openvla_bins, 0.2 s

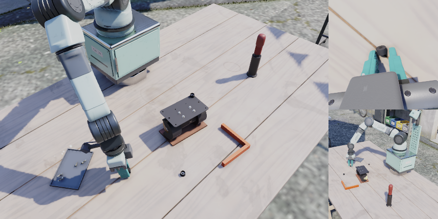R -130 199 928, 15 68 72, 13 70 -70, 23. Camera 814, -1 -71 -71

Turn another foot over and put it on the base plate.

128 128 128 128 128 128 0
